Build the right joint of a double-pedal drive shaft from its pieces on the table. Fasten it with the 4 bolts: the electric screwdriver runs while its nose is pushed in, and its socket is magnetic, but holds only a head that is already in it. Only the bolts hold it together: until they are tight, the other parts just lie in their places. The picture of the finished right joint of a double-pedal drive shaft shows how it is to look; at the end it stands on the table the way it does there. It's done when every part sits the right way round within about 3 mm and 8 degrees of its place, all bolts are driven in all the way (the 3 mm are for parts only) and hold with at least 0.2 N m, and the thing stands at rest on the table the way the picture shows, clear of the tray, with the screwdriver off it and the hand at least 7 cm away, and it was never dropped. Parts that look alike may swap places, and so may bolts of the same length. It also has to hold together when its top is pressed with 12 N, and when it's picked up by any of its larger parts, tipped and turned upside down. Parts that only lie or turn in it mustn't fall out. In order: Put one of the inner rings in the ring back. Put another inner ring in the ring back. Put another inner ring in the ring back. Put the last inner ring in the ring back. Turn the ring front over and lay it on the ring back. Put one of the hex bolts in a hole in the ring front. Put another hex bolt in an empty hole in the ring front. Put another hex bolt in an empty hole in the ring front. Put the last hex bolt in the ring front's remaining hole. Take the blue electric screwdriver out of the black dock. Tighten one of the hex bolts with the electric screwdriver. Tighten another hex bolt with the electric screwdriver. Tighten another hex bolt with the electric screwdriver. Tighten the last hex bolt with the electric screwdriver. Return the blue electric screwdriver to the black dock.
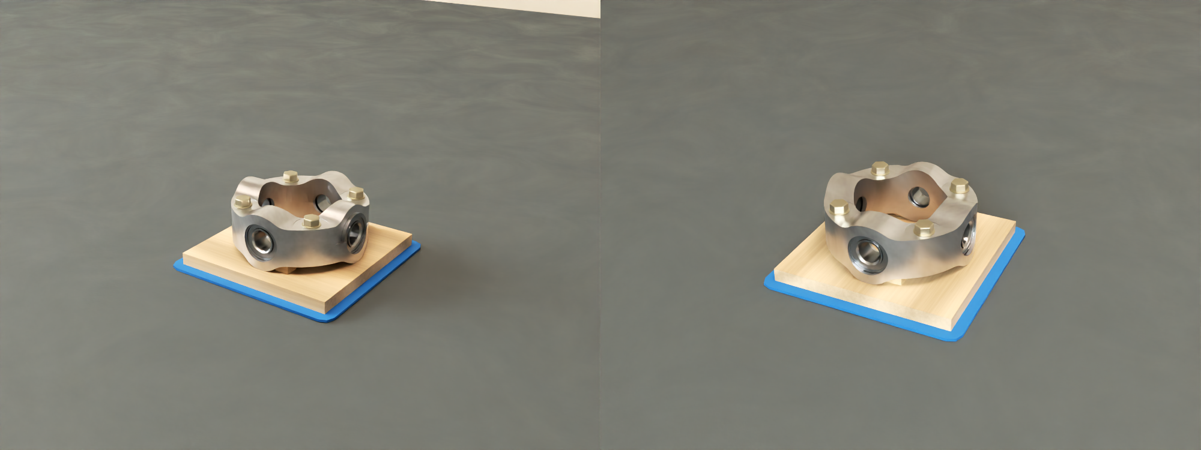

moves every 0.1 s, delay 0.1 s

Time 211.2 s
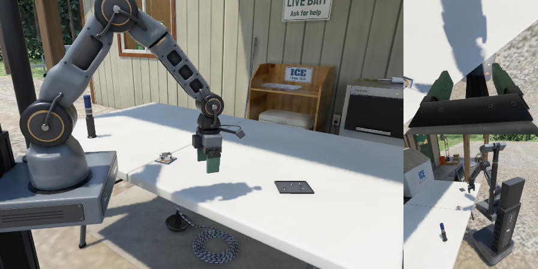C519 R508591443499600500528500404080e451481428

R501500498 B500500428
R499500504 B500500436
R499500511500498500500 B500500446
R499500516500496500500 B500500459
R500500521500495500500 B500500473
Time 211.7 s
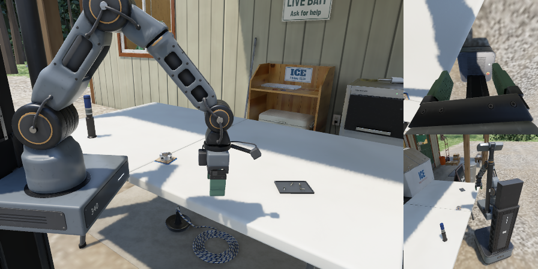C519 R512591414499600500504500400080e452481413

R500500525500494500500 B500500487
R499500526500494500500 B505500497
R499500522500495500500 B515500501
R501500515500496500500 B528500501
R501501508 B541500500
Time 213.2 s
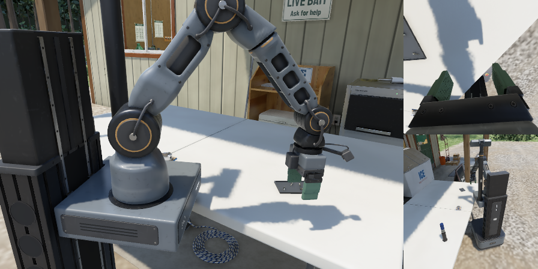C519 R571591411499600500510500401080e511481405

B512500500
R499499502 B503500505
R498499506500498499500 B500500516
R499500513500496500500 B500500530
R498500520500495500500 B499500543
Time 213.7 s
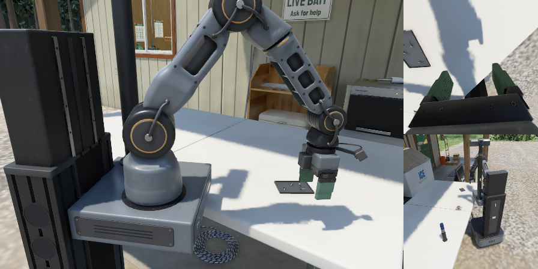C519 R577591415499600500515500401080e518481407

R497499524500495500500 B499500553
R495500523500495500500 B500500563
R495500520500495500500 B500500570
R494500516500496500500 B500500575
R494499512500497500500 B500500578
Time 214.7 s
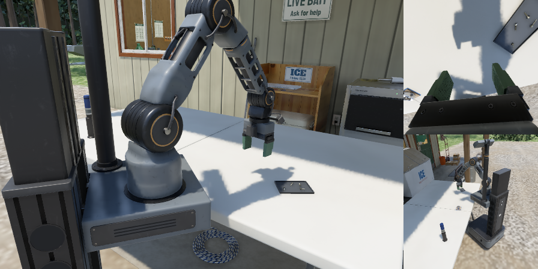C519 R548591481500600499569500428080e504481441

R508500490500503500500 B500500552
R512500487501504500500 B500500540
R515500486500505500500 B500500528
R517500484500506500500 B500500514
R517500483500506500500
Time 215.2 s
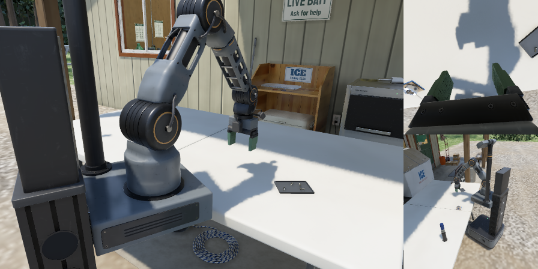C519 R540591489500600499575500434080e501481444

R515500484500505500500
R511500489500503500500
R506500494500502500500
hold
hold
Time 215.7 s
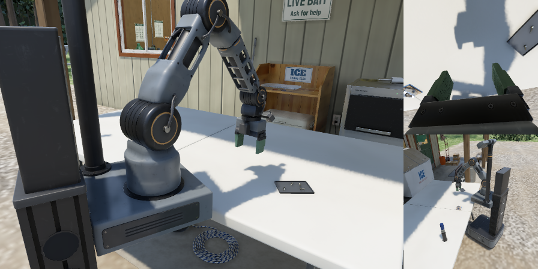C519 R546591483499600500571500429080e503481441

R500500500
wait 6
R501499500
R502497498500501500500
R508497495500503500500
R515498490500506500500
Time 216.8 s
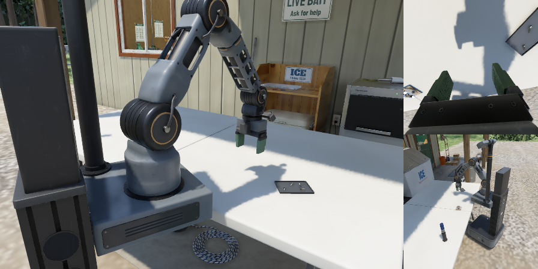C519 R547590483500600500570500428080e504481441

R526502483500510500500
R535506476500514500500
R540510473500517500500
R542512472500518500500
R542513472500517500500
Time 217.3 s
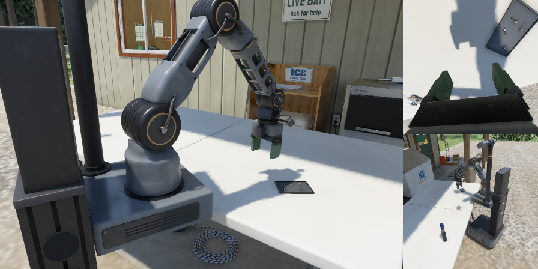C519 R561592474499600500554500416080e511484438

R541514472500516499500
R539516473499516499500
R536517476499515500500
R526515483500511500500
R516511490500506499500
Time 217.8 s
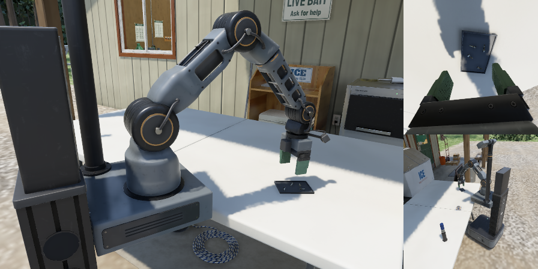C519 R583601459499600500526500403080e526495433

R507507495500503499500
R502505498
R501502500
hold
hold
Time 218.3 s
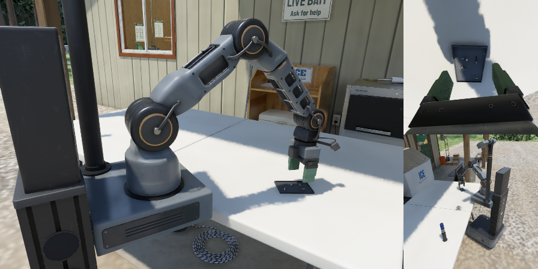C519 R586604457499600500522500402080e528497433

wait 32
R500499500
R499498500500499500500
R500496502501494499500
R501495505503486497460
R503495508504479496460
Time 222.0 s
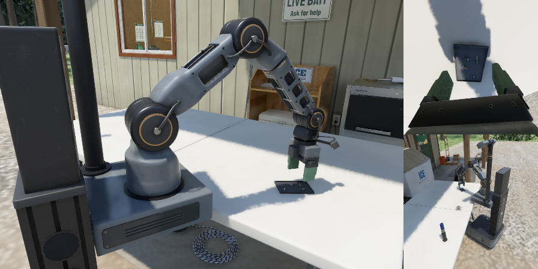C519 R586603458500600501527501404080e528496433

R503496509505473495460
R503499510506471494500
R503500511507470494460
R504502511506470494460
R504504510506470494460
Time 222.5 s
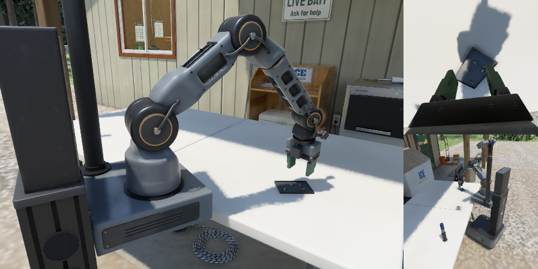C519 R587602463506599513570505429054e526494432

R504506510506470494463
R503507510506470494500
R503508510506472494500
R502509508505477495500
R501509505503485497500
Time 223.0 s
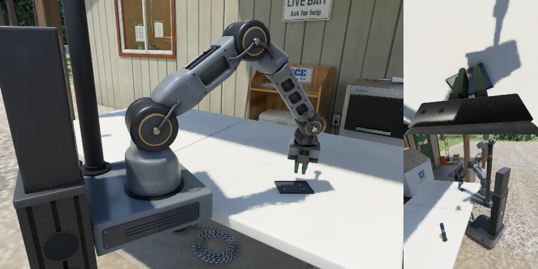C519 R589605468506596527596502474013e529497432

R501506503501492498500
R500503501
R500501500
hold
hold
hold
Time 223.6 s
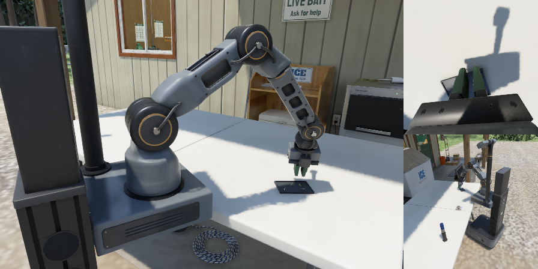C519 R589608469505595530599500484013e531500433

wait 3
R500500500501500500500
R500500499
R499500497502500500500
R499500495503501500500
R499501493507501499500
R499501493511500498500
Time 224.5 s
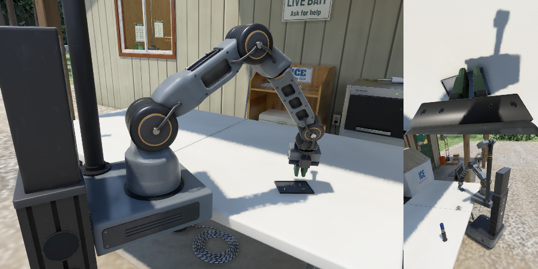C519 R589608468505594533599500483013e531499431

R499501493514500498500
R499501493516500498500
R499502493516500497500
R499503493516500497500
R499505495511500498500
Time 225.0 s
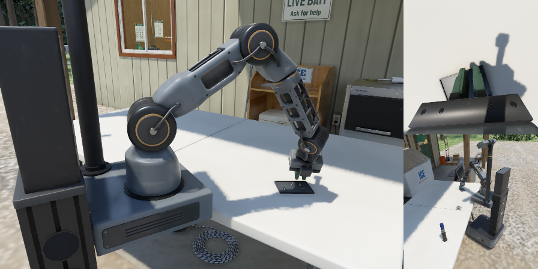C519 R588608465509583554599501483013e533500425

R500507497506500499500
R500508499
R500507499
R500505499
R499504500
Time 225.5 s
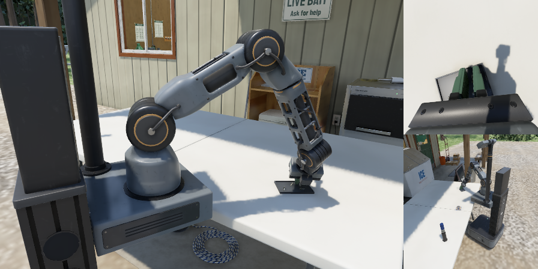C519 R588612463510577563599501483013e536503422

hold
R499501500
R500500500500500500487
hold
R500500500
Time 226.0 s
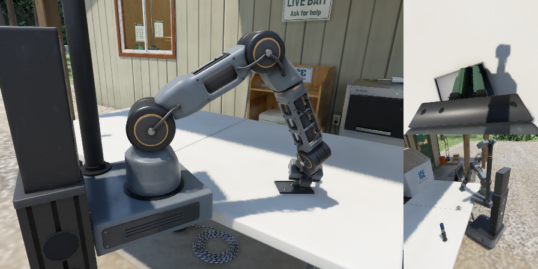C519 R588612463510577563599501483013e536504422

hold
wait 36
R500499500
R500497500
R498493501499500500500
R493488503498501501500
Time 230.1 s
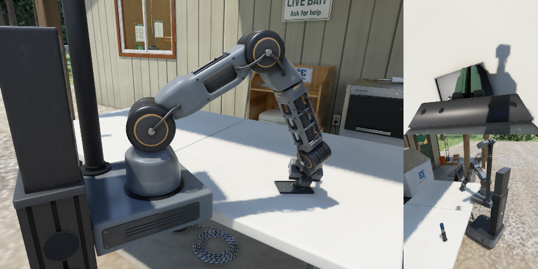C519 R588612463510577563599501483006e536502422

R483484507495504504500
R469483514492507508500
R458485521489509510500
R452489523487510511500
R452492523487510512500
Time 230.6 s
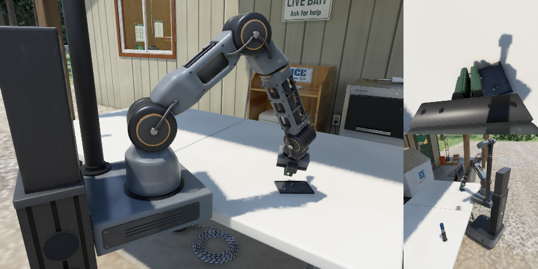C519 R574604470507586551596508472006e523490429

R453494523487510512500
R454496523487510512500
R453497522487511512500
R452498522487511512500
R450498523487511512500
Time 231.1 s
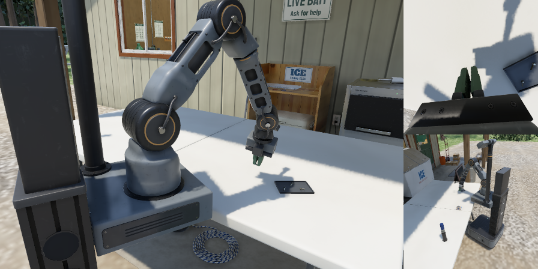C519 R549602481496596529586518452006e510484439

R450499523487511512500
R450498523487512513500
R450499523487512513500
R450499523486512513500
R450500523486511513500
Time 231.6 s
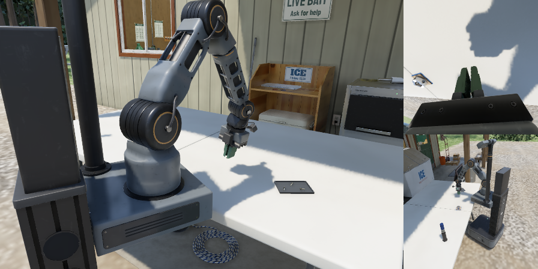C519 R523601493479598507570520431006e501485450

R451500523487511513500
R451500524487512513500
R450501525487512513500
R451503526487511513500
R451505525487512513500
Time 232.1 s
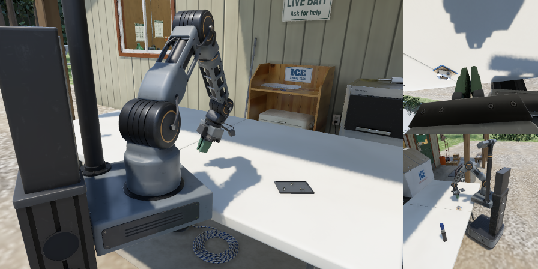C519 R500601504461592491553514416006e495490460

R451508525487512513500
R453510523488511513500
R459512520490510511500
R472512514493507508500
R484510508496505505500
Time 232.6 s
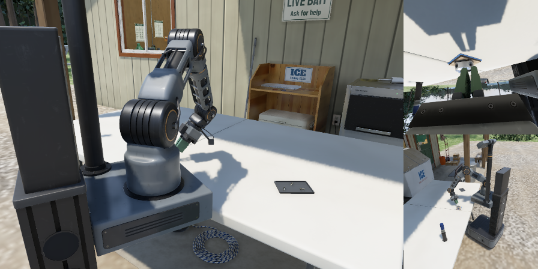C519 R474606516440578480533501406006e489503474

R494506504
R498503501
R500501500
hold
hold
